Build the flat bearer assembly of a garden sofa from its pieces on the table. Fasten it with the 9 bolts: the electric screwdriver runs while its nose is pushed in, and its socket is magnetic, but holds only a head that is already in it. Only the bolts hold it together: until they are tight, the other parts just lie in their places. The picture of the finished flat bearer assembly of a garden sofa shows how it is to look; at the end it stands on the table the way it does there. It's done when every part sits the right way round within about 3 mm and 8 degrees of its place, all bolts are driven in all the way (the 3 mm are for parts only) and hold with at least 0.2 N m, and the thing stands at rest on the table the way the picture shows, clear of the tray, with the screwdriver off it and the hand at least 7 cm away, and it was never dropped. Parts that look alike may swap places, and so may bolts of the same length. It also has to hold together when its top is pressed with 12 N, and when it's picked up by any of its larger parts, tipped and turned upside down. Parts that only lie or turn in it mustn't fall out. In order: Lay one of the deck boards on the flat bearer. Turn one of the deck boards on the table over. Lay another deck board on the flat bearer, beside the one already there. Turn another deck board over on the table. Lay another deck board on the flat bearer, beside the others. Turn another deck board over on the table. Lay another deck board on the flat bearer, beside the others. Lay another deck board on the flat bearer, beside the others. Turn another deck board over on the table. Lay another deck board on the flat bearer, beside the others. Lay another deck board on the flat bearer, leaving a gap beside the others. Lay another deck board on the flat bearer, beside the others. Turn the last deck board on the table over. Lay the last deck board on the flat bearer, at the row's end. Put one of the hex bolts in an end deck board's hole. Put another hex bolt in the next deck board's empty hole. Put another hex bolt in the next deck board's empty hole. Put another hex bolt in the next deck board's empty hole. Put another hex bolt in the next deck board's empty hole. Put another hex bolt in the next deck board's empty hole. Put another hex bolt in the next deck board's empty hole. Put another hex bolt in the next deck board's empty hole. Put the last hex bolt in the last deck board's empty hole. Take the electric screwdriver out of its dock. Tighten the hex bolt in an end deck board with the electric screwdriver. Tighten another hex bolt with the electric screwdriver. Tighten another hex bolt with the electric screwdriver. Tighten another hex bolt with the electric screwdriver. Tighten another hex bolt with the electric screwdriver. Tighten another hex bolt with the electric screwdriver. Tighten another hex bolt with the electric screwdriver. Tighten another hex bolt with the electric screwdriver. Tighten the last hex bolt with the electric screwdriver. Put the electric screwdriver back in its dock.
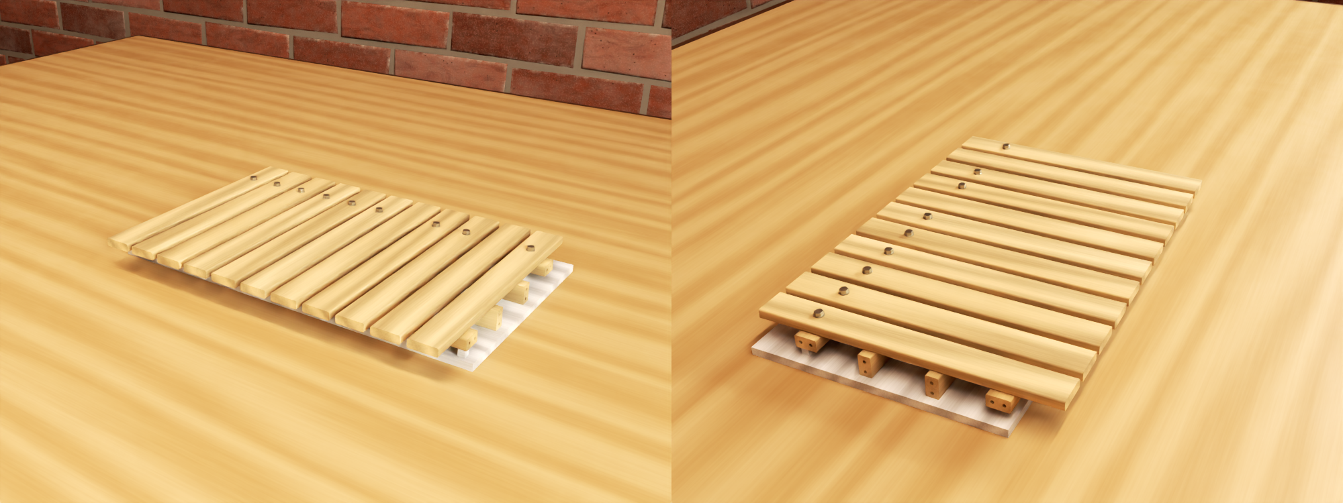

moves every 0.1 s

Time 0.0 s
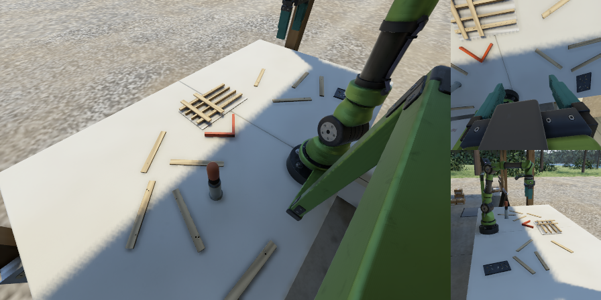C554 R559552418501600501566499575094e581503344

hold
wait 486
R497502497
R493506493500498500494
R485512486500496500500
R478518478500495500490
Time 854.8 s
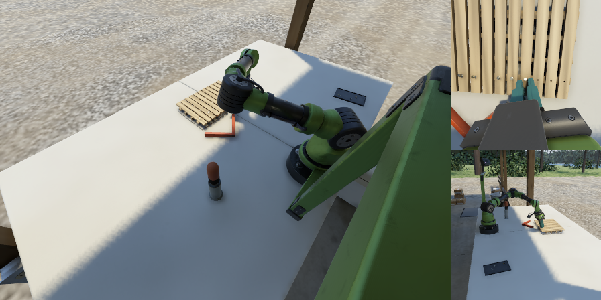C554 R511625425472594517551499586011e510559340

hold
hold
hold
hold
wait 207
R500499500
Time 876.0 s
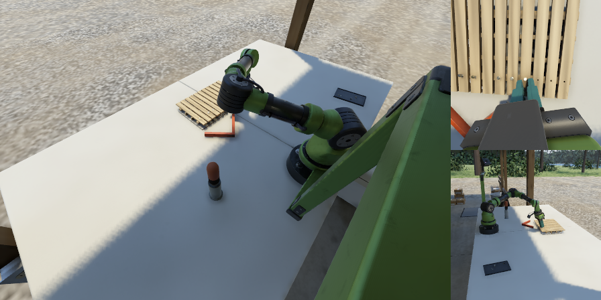C554 R511625425472594517551499586011e510559340

R502496501
R506492503500501500500e501498503
R516489507500504500500
R526487512499507500505
R537489516499509499500
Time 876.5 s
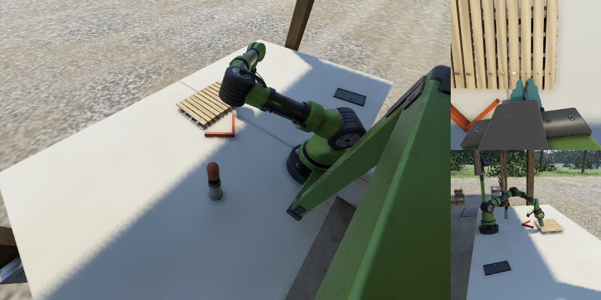C554 R518621428473594518555500583011e512556344

R544491519499511499503e507495525
R548494520499512499500
R550496519499512499503
R550497518500511499500e512497530
R549498518500511499503
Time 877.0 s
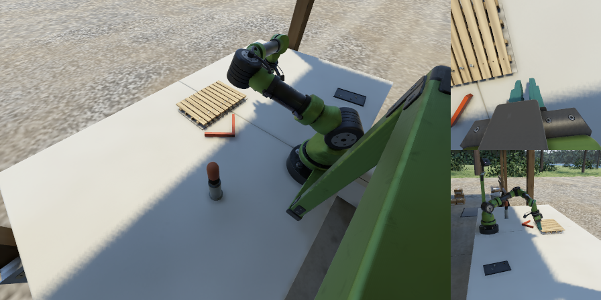C554 R543617438478595522571500570016e517553359

R550499516499512499500
R551499514499512499500e516501531
R551500513499511499500
R551500512499511498500
R552500511499511499506e522502530
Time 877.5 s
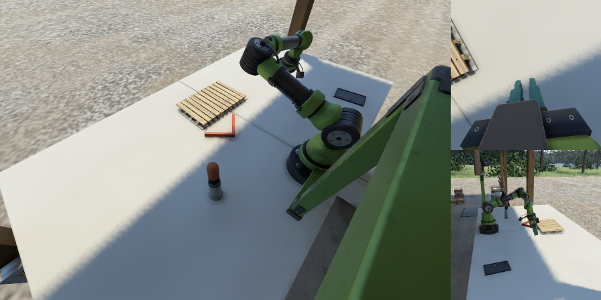C554 R573617446486596524586500552023e526552375

R553500510499511499504
R553501509499511499500
R552502507499511499500e527504527
R552501506499511499500
R553500505500511499500
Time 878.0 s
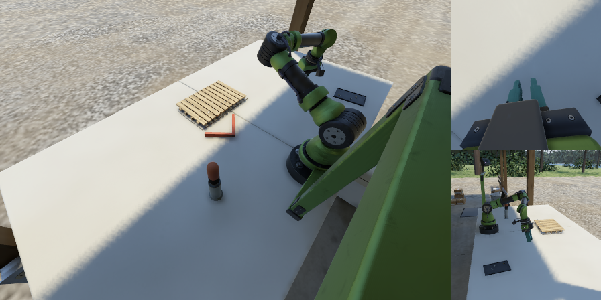C554 R601618450492597524594500533021e541554391

R553500503500511500500e532505522
R552502501499511500503
R552503500499511499500
R552503499499511499505e535508517
R552503498499511499500
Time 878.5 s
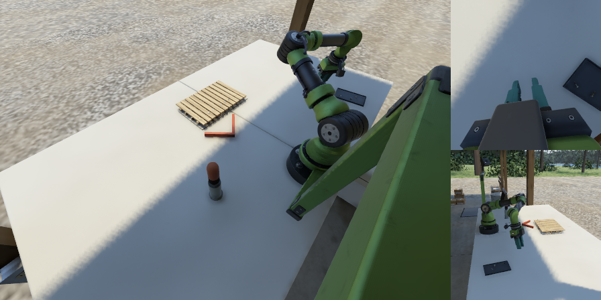C554 R629619451497597523599500513026e560557402

R552502497499511500500
R552503495499511500500e539509511
R553503493499511499500
R553504493499511499500
R553505492500511500503e543511504
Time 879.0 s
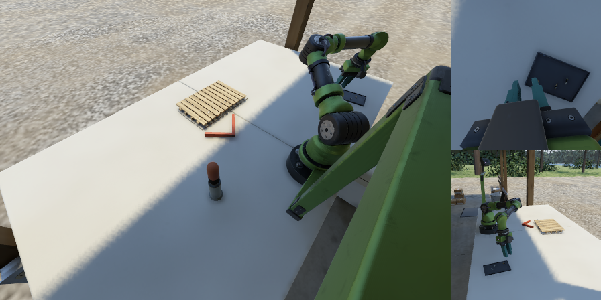C554 R654620448501598521600500495026e582561407

R551506491500511500500
R548507490499510500504
R541509492499508500500
R533510493500507499500e528513497
R521509496500505499500
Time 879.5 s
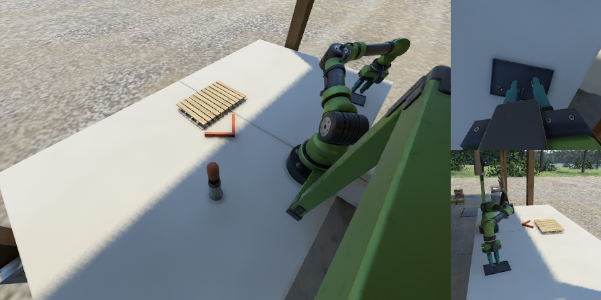C554 R679625443505598519597500477030e602567407

R510506498
R503503500
hold
hold
hold
R500500500
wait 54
R500501500500500500495
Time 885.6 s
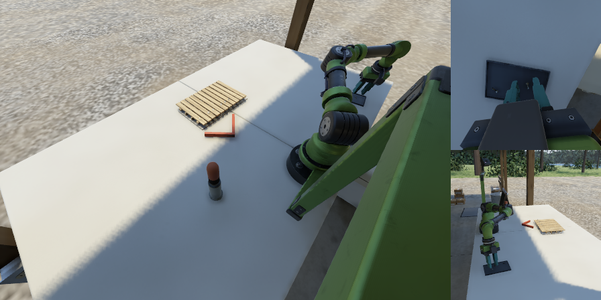C554 R681626443505598519597499476030e604569406

R501503500
R501507501500500500485
R501510501
R500511501500501500500
R501509501
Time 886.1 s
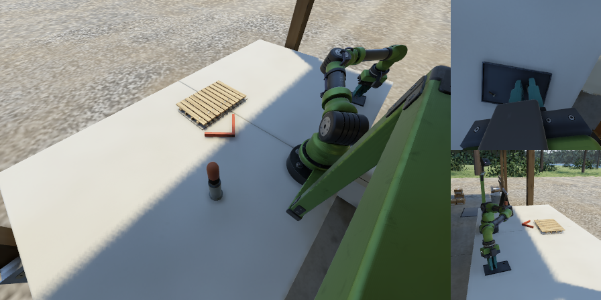C554 R681631443505598519597499475015e605571406

R500507501
R500504500
R500502500500500500503
R500501500
hold
